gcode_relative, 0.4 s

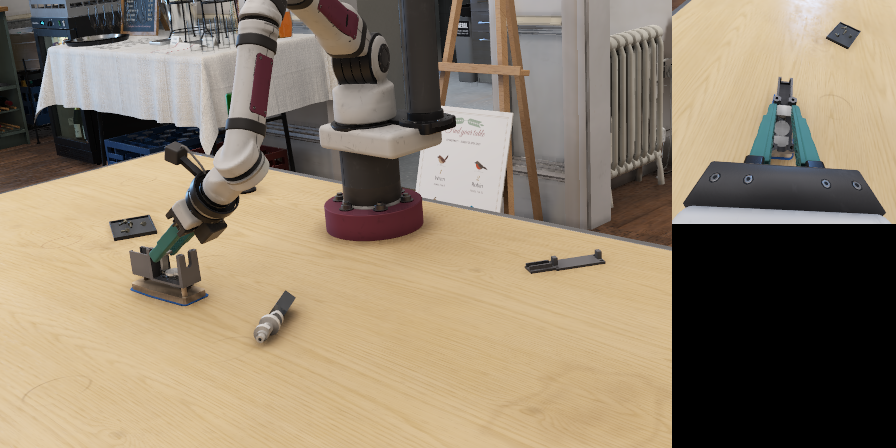R 401 -26 70, 10 -78 -62, -99 -14 1, 20. Camera 1064 1154 505, -62 -73 -30, -74 66 -9

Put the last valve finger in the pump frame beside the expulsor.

G91 G1 X-0.1 Y-1.6 Z-5.9 A0.5 B0.0 C0.0 S0.4
